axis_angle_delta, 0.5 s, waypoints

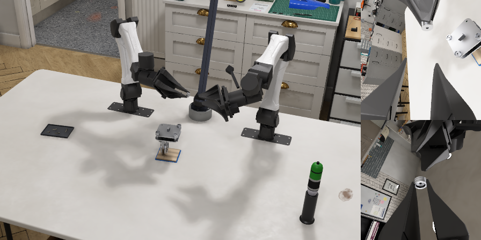R 291 27 263, 44 89 16, -74 26 62, 16. L 314 100 270, 31 -89 -33, -39 20 -90, 38. Camera 1810 527 1150, -80 -27 -53, -33 94 2

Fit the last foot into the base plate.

right position: 1.9 -2.4 -6.6; rotation: -0.96 0.17 -0.20 33.0; gripper: 1.3
left position: 6.5 7.2 -5.4; rotation: 0.60 -0.66 0.45 31.7; gripper: 4.6
